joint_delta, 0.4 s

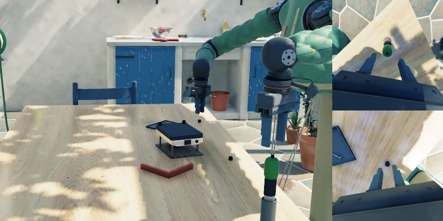R joints 49 56 -78 133 58 -88 123, 491 -192 59, 0 0 -100, -74 -68 0, 26. L joints 52 98 -63 87 95 -79 -60, 535 906 253, 0 0 -100, 77 63 0, 60. Torso joints 727. Camera 951 1983 593, -13 -96 -24, -99 13 2

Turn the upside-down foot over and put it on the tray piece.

R493497495492487507496500
